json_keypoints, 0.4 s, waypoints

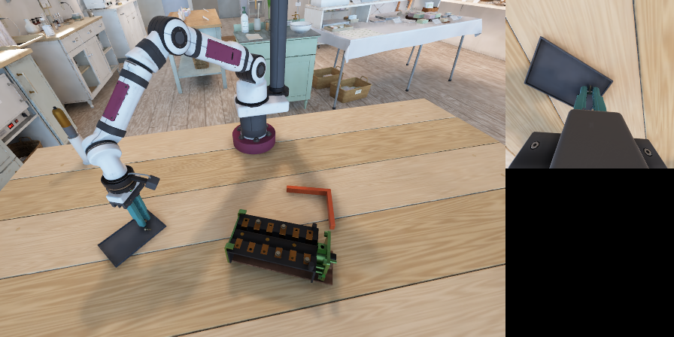R 326 -373 21, 0 0 -100, -93 38 0, 11. Camera 762 -117 539, -74 10 -66, 17 98 -4
{"arm": {"points": [325.8, -372.2, 140.7, 340.1, -378.5, 20.7, 311.7, -366.8, 20.7]}}

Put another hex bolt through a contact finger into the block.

{"arm": {"points": [331.3, -388.4, 154.7, 340.1, -393.4, 34.7, 322.3, -383.8, 34.7]}}
